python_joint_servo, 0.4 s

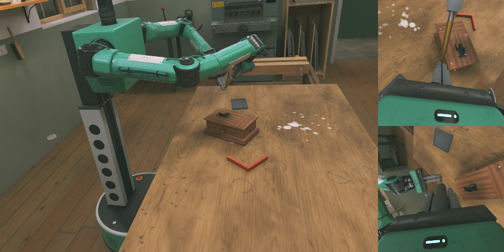R joints 81 5 -78 57 -63 86 11, 632 118 319, -43 51 -75, 48 -57 -67, 35. L joints 78 65 -101 119 -115 32 13, 551 212 196, 43 -51 -74, -77 -64 0, 2. Torso joints 707. Base. Camera 738 -1306 801, -23 85 -48, 97 21 -10
right.servo_j([1.419, 0.084, -1.358, 0.997, -1.097, 1.503, 0.187])
right.gripper.move(0.035)
left.servo_j([1.361, 1.137, -1.769, 2.082, -2.003, 0.556, 0.225])
left.gripper.move(0.002)
torso.move(0.707)
base.move(0.000, 0.000, 0.000)

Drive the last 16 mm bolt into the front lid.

right.servo_j([1.415, 0.088, -1.356, 1.006, -1.093, 1.500, 0.194])
right.gripper.move(0.025)
left.servo_j([1.361, 1.138, -1.768, 2.083, -2.004, 0.555, 0.225])
left.gripper.move(0.000)
